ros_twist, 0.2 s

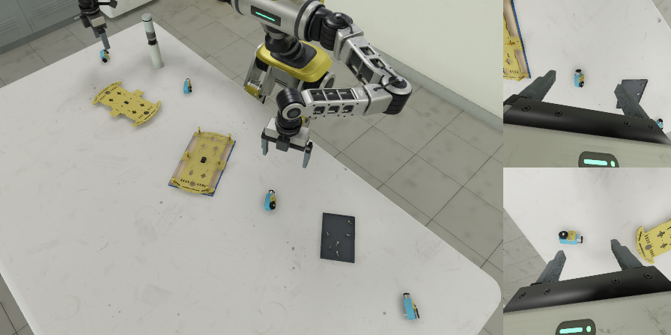R 358 -602 877, 1 2 -100, 28 96 2, 85. L 430 310 923, 0 0 -100, -26 97 0, 110. Base. Camera 1041 673 1822, -47 -37 -80, -61 79 -1

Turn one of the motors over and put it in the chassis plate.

right_twist: {linear: {x: -0.011, y: -0.144, z: -0.106}, angular: {x: 0.03, y: 0.01, z: -0.88}}
right_gripper: {position: 0.085}
left_twist: {linear: {x: 0.000, y: 0.000, z: 0.000}, angular: {x: 0.00, y: 0.00, z: 0.00}}
left_gripper: {position: 0.110}
cmd_vel: {linear: {x: 0.000, y: 0.000}, angular: {z: 0.00}}
